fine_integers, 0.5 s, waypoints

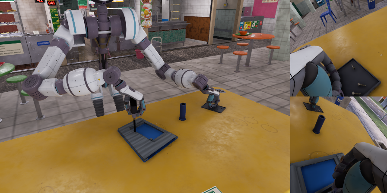R 606 -9 910, -1 -6 -100, 52 86 -5, 23, tips 20 31 152, 33 72 153, 8 77 154. L 557 636 760, 11 4 -99, 19 -98 -2, 0, tips 25 -49 132, 28 -67 134, 9 -54 84. Base. Camera 1529 -368 1458, -83 38 -42, 43 90 -3
60567,-905,90971,8396,30210,-875,2317,2010,3077,15232,3340,7168,15346,845,7701,15396,55694,63598,75987,-30907,-2983,-1828,0,2481,-4935,13164,2784,-6693,13375,884,-5375,8395,0,0,0

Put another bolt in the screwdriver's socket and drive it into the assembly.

60574,-936,91068,8369,30191,-929,869,2244,6080,14231,3069,5765,14757,794,6091,14669,55687,63607,75969,-30905,-2983,-1838,32,2478,-5353,13076,2778,-6363,13291,884,-5575,7988,90,-54,-5
